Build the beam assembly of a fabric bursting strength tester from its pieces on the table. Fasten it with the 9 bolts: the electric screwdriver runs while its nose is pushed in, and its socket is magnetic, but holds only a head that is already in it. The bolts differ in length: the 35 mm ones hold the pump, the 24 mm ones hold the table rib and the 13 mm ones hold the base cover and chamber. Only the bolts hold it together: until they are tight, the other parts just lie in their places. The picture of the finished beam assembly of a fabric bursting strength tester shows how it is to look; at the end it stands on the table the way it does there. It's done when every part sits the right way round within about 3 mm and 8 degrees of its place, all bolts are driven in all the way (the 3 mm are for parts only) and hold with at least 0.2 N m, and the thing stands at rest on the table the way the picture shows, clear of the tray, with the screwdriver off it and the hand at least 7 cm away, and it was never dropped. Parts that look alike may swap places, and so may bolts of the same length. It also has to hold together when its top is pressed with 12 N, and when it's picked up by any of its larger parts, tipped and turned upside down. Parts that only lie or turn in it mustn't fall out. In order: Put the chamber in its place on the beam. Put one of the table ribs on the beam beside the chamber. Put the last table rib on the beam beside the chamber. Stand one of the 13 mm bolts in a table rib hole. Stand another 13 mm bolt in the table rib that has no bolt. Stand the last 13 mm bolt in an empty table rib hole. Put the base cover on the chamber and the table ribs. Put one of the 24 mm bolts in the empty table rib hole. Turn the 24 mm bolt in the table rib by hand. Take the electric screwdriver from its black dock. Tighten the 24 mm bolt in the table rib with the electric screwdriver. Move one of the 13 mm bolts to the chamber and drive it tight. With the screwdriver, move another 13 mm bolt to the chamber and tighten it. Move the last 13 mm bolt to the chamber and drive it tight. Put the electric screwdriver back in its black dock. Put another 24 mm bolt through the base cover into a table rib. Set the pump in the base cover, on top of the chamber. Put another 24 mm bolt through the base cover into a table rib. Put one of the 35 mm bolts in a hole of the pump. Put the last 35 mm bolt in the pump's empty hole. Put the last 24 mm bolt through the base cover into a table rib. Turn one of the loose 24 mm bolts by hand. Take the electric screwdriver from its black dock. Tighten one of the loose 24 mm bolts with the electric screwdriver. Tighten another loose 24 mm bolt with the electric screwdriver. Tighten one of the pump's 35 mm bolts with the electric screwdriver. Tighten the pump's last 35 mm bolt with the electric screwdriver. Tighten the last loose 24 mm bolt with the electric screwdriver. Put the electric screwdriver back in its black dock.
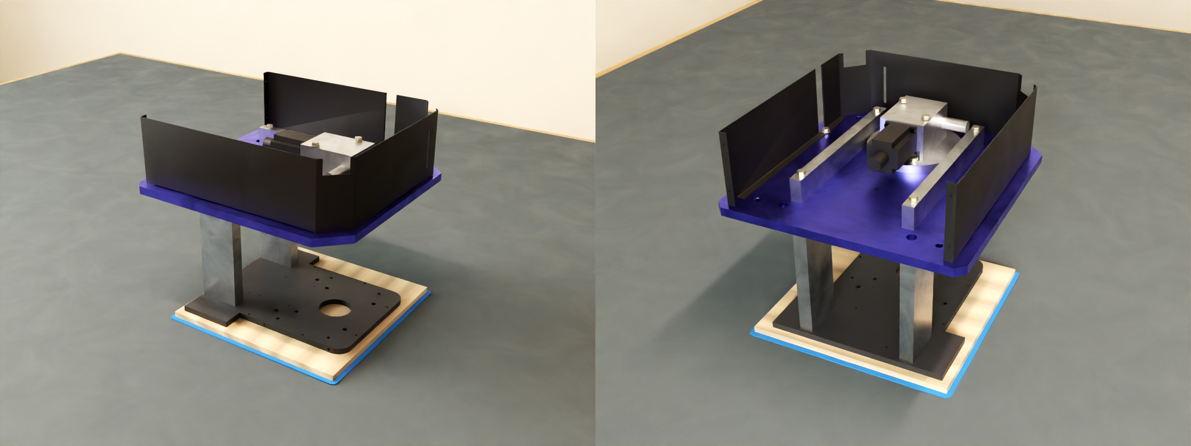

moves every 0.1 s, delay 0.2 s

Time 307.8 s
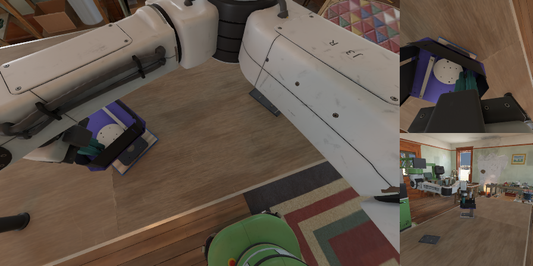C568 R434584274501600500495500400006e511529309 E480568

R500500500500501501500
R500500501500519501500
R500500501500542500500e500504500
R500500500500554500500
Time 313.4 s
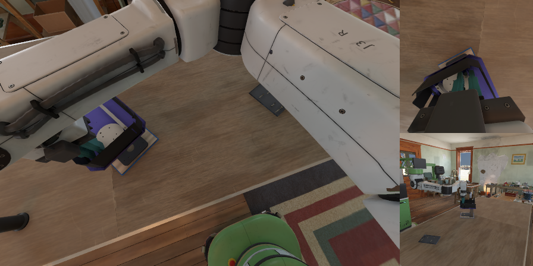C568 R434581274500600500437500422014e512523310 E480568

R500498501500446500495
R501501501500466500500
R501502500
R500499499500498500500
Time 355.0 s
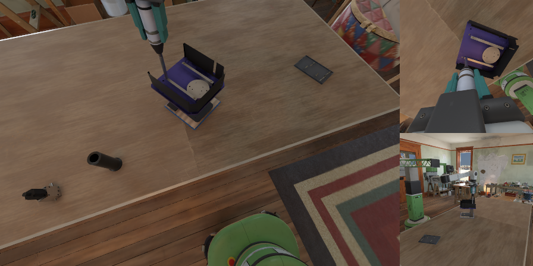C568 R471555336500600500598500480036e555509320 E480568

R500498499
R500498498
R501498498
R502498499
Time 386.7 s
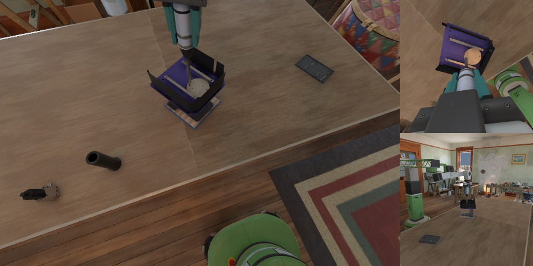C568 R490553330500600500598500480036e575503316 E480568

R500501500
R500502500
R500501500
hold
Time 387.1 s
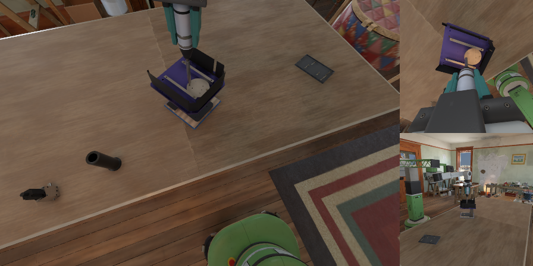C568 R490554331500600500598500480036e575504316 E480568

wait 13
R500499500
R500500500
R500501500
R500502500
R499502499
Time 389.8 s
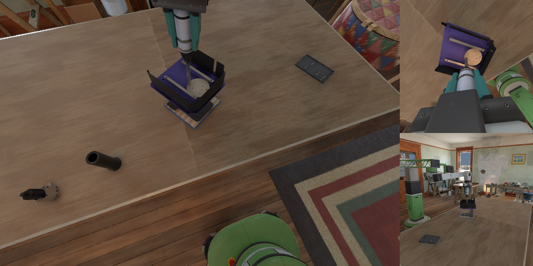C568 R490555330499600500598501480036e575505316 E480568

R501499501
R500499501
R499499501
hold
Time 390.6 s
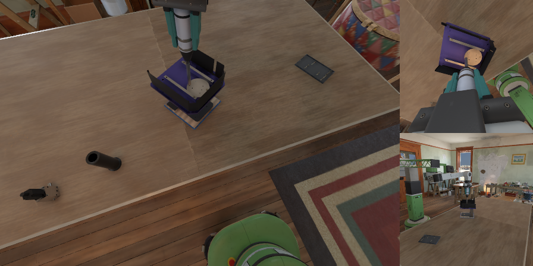C568 R489555331500600500598500480036e574505317 E480568

hold
hold
hold
hold
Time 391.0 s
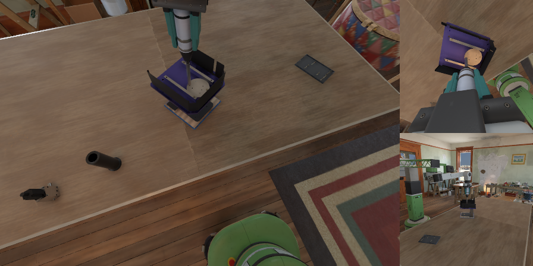C568 R490555330499600500598501480036e575505316 E480568

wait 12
R500500500
R500501499
R500502499
R501503499
hold
R500503500
hold
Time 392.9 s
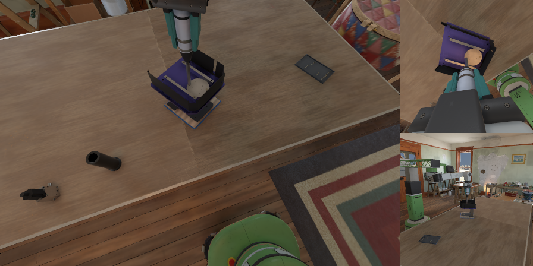C568 R490556330499600500598501480036e575505316 E480568

hold
hold
hold
hold
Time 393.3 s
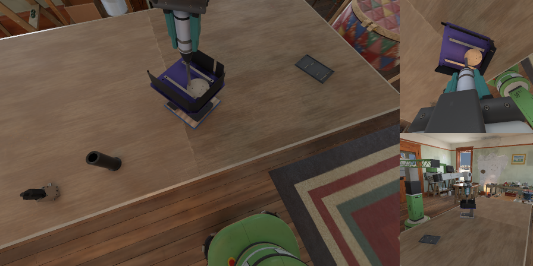C568 R490556330500600500598500480036e575505317 E480568

hold
R500502500
hold
hold
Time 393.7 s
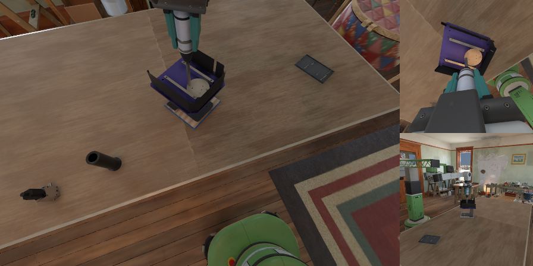C568 R490556330500600500598500480036e575505317 E480568

R500503500
hold
hold
hold
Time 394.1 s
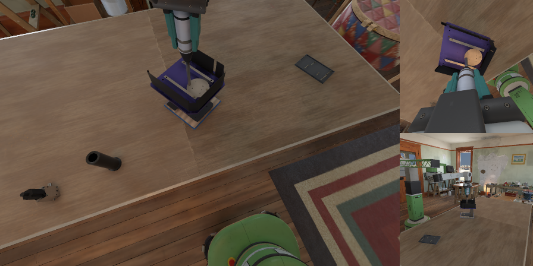C568 R489556331500600500598500480036e575505317 E480568

hold
hold
hold
hold
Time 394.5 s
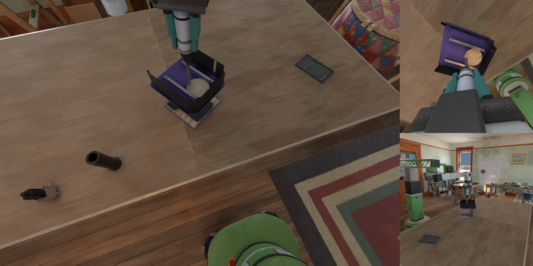C568 R489556331500600500598500480036e575505317 E480568

hold
hold
R500503499
hold
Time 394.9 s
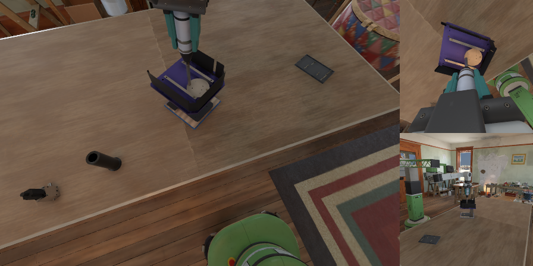C568 R489556331500600500598500480036e575505317 E480568

R500503500e501499500
hold
R500503500
hold
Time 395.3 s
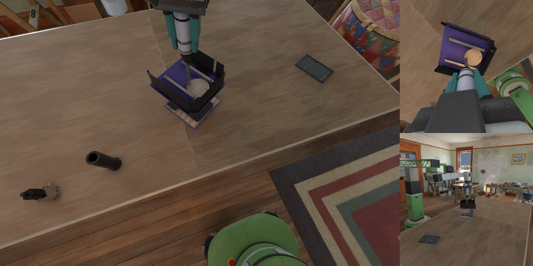C568 R489557330500600500598500480036e575505317 E480568

hold
R501502500
R501502499
hold
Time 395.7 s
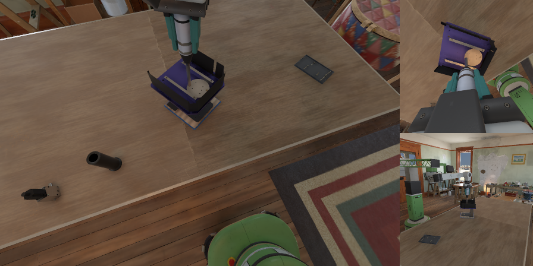C568 R490557330500600500598500480036e575505317 E480568

R500503499
R500503500
hold
R500503500
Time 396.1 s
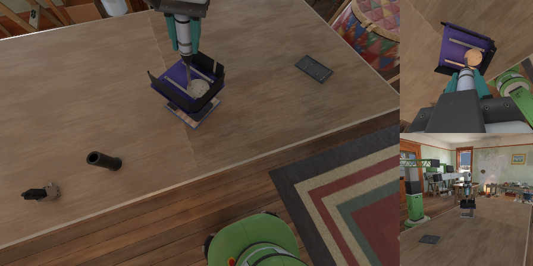C568 R490557330499600500598501480036e575505317 E480568

hold
R500503500
R500504500
hold
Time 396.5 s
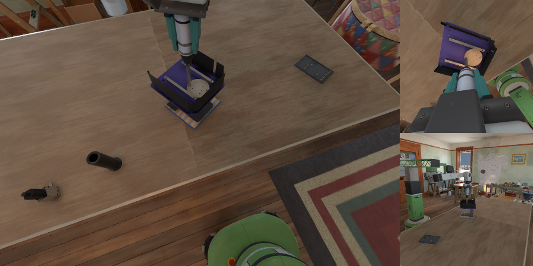C568 R490557330500600500598500480036e575506317 E480568

hold
hold
hold
R500503500
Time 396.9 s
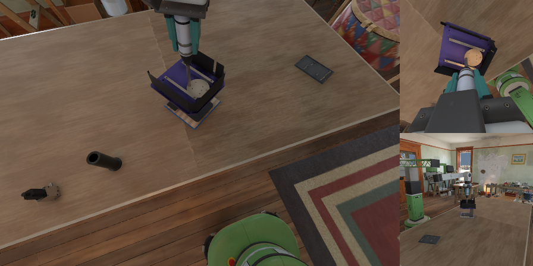C568 R490558330500600500598500480036e575506317 E480568

hold
hold
hold
hold
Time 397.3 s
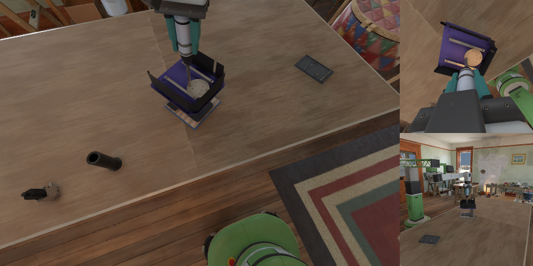C568 R489558330500600500598500481036e575506317 E480568

hold
hold
hold
hold
hold
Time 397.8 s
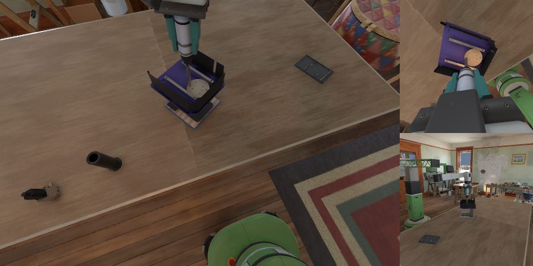C568 R489558330500600500598500480036e575506317 E480568

R500500500
R501496499
R500488503
R499478510
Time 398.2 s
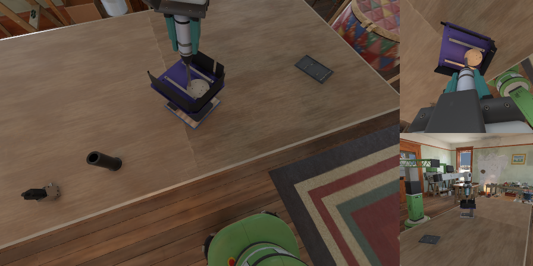C568 R490557330500600500598500480036e575505317 E480568

R495473523
R491477537e481489501
R490487542
R491499539
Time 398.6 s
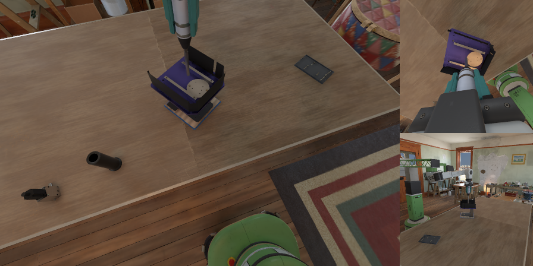C568 R488548340500600500598500480036e570501317 E480568

R494507529
R497511515
R499510504e500503501
R500507500
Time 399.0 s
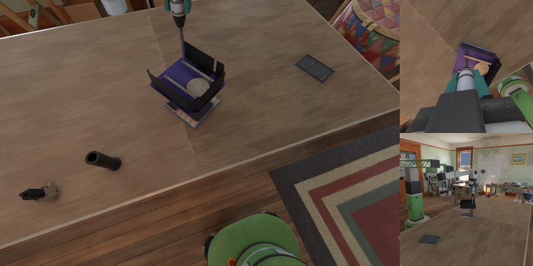C568 R485549352500600500598500480036e563503318 E480568

R500503499
hold
hold
hold
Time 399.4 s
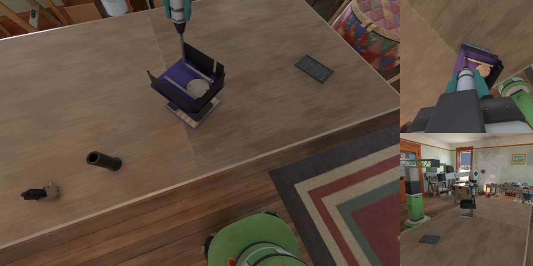C568 R485552352500600500598500480036e564504318 E480568

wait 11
R500499499
R500501499
R500502499
hold
R500500500
R499500501
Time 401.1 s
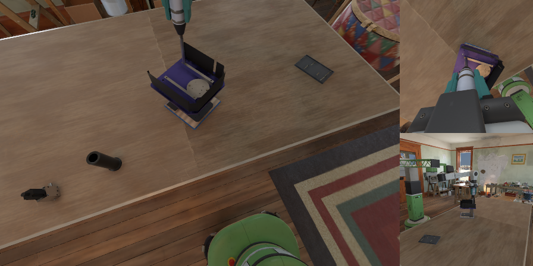C568 R485553352500600500598500480036e564505318 E480568

hold
R499499500
R499499499
hold
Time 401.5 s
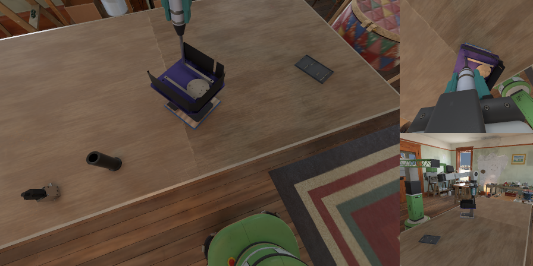C568 R484553352500600500598500480036e563505318 E480568

R500499498
R501499498
R502498498
R502498499
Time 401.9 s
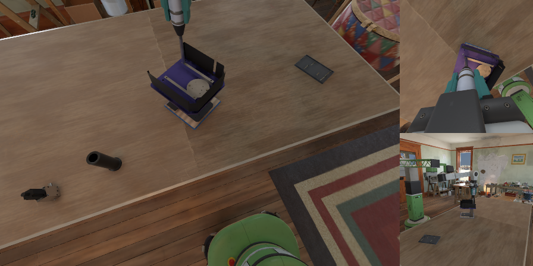C568 R484554352500600500598500480036e564505318 E480568

R502498500
R501498501
R501498502
hold
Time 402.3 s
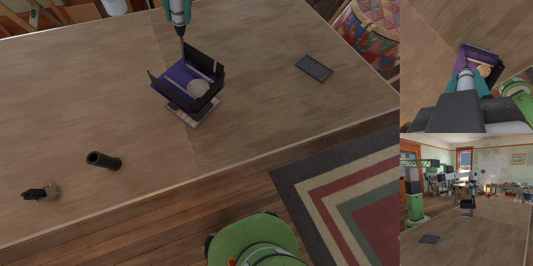C568 R485553352499600500598501480036e564505318 E480568

R500499501
R499499501
R498499500
R498498499
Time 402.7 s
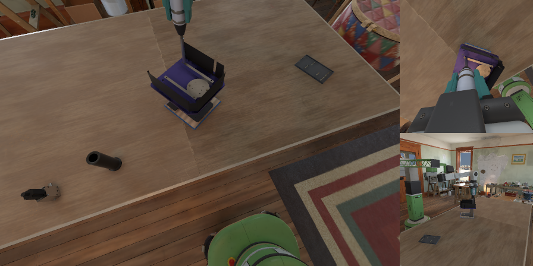C568 R485553352499600500598501480036e564505318 E480568

R498498498
R498498498
R499499498
R500499497
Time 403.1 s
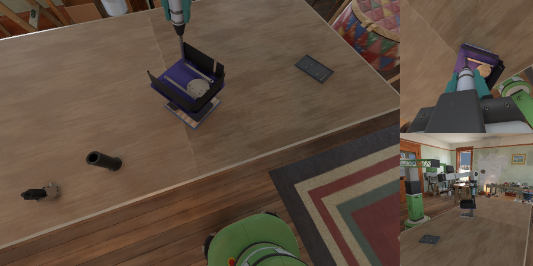C568 R484553352500600500598500480036e563505319 E480568

R502499499
R502499501
hold
R500500501
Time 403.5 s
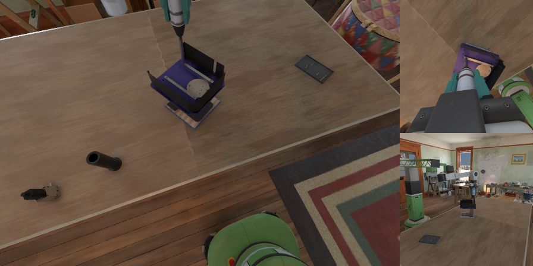C568 R484554352500600500598500480036e564505318 E480568

R500501500
R500501500
R501501500
hold
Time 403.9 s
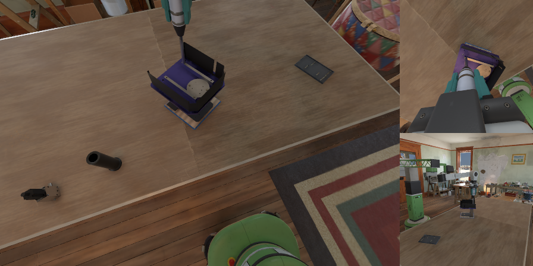C568 R484554352500600500598500480036e564505319 E480568

R500502500
R500502500
hold
hold
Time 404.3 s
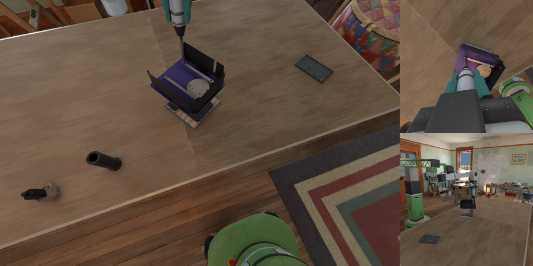C568 R484554352499600500598500480036e564506319 E480568

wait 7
R500497500
R501490499
R503480497
R511475493e510484496
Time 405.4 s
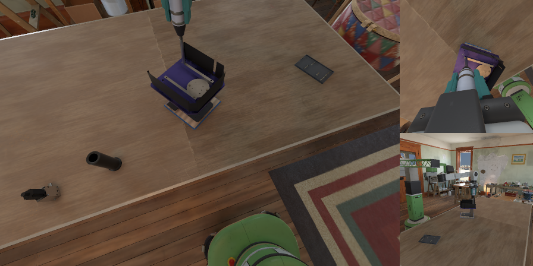C568 R485553352500600500598500480036e564505318 E480568

R527481487
R540491482
R543500481
R539508483e541504488
